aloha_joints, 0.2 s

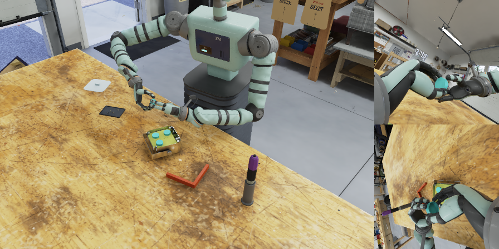R joints 55 63 -53 111 105 -37 127, 499 -68 206, -1 100 0, 50 0 -87, 33, tips 12 17 105, 20 62 105, 5 62 106. L joints 25 12 -27 97 123 -20 -24, 498 -52 206, 5 -100 -1, -87 -4 -50, 26, tips 12 -19 105, 20 -57 105, 5 -58 105. Torso joints 225. Base. Camera 1424 748 1026, -65 -45 -61, -56 83 0
[0.442, 0.215, -0.464, 1.694, 2.153, -0.349, -0.425, 0.32, 0.012, -0.019, 0.105, 0.020, -0.057, 0.105, 0.005, -0.058, 0.105, 0.955, 1.106, -0.930, 1.940, 1.839, -0.648, 2.222, 0.41, 0.012, 0.017, 0.105, 0.020, 0.062, 0.105, 0.005, 0.062, 0.106, 0.225, 0.000, 0.000, 0.000]

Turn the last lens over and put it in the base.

[0.442, 0.214, -0.464, 1.694, 2.153, -0.349, -0.425, 0.14, 0.013, -0.029, 0.102, 0.019, -0.052, 0.104, 0.005, -0.053, 0.104, 0.955, 1.106, -0.930, 1.940, 1.839, -0.648, 2.222, 0.55, 0.012, 0.011, 0.105, 0.020, 0.067, 0.105, 0.005, 0.068, 0.105, 0.225, 0.000, 0.000, 0.000]
